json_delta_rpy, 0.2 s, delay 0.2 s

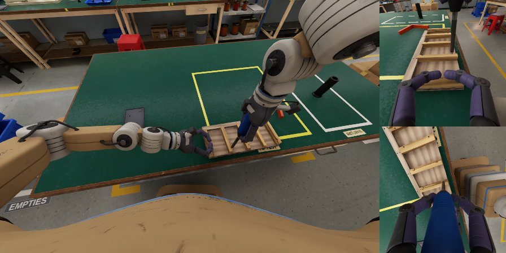R 309 -173 159, 0 0 -100, -98 17 0, 24, tips 0 -20 146, 0 21 147. L 321 -89 50, 16 -89 -42, -98 -18 0, 4, tips 0 10 130, 0 -10 131. Base. Head 0 57. Camera 99 0 515, 54 0 -84, 0 -100 0

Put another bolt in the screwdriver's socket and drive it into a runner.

{"right": {"position": {"x": -0.3, "y": 0.0, "z": 0.1}, "grip": 0.07}, "left": {"position": {"x": -0.3, "y": 0.0, "z": 0.1}}}
